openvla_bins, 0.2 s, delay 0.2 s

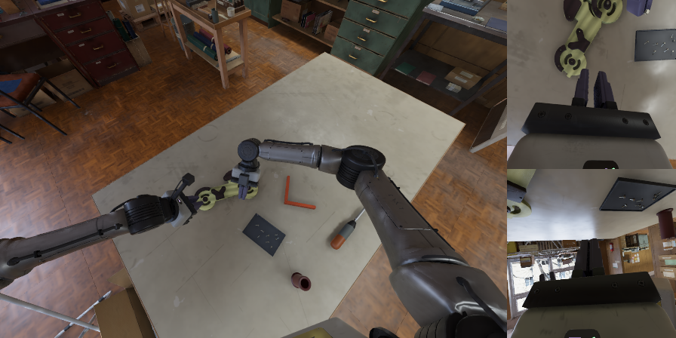R -39 95 636, -17 93 32, 97 22 -11, 2. L -192 114 565, 37 4 93, 66 69 -29, 13. Base. Head -16 62. Camera 732, 0 -47 -88

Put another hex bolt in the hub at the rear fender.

128 128 128 128 128 128 0 160 126 129 138 120 93 35 128 128 128 128 128
